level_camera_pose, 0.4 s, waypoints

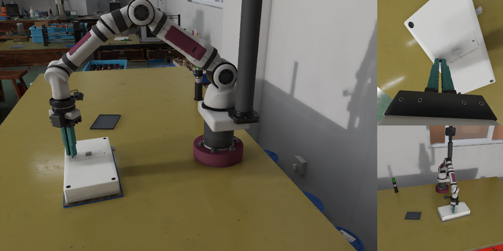R -358 470 856, 0 100 0, 95 0 -31, 5. Camera 1303, 0 41 91, 100 0 0
R410618464500600500595500469005

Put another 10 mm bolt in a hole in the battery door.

R411618464500600500595500469007
